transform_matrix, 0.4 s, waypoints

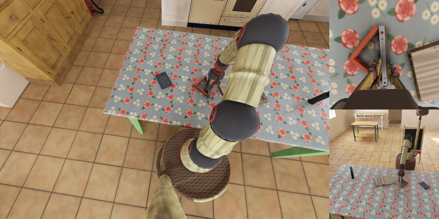R 456 -334 790, 1 0 -100, -37 -93 0, 17. Base. Camera 33 168 1623, 38 -13 -91, -31 -95 0
matrix: 0.930 -0.366 0.008 0.456 -0.366 -0.930 -0.003 -0.334 0.009 0.000 -1.000 0.790; gripper: 0.017
base: 0.000 0.000 0.000

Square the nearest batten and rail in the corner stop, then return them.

matrix: 0.930 -0.366 0.008 0.457 -0.366 -0.930 -0.004 -0.334 0.009 0.000 -1.000 0.787; gripper: 0.000
base: 0.000 0.001 0.000
